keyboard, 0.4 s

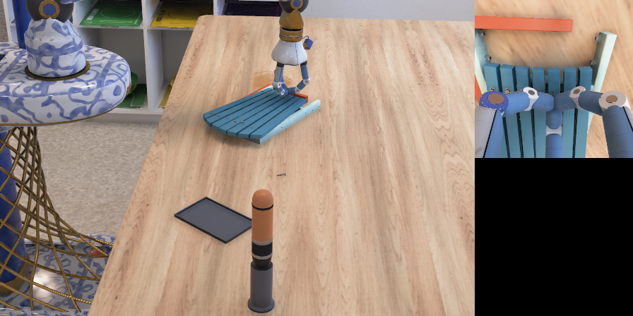R 127 852 1903, -5 100 -5, 40 -2 -92, 0, tips 0 -8 133, 7 4 133, -6 4 133. Base. Camera 903, 0 48 88, 100 0 0

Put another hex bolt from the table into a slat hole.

> f4
